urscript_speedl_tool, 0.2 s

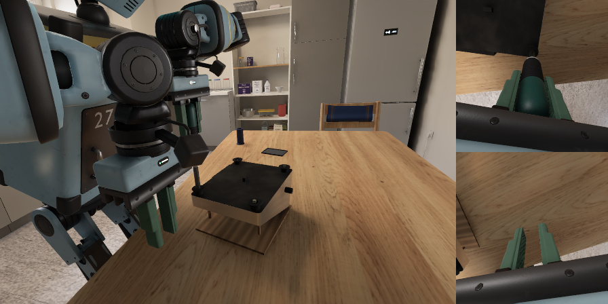R -105 203 261, 0 100 0, -44 0 -90, 20. L -97 127 528, 0 100 0, -59 0 -81, 33. Base. Camera 419, -2 34 94, 100 7 0

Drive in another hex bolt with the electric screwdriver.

speedl(in_tool([0.000, 0.000, 0.000, 0.00, 0.00, 0.00]), a=5) # right
rq_move(208) # right
speedl(in_tool([0.000, 0.000, 0.000, 0.00, 0.00, 0.00]), a=5) # left
rq_move(203) # left
set_base([0.000, 0.000, 0.00])
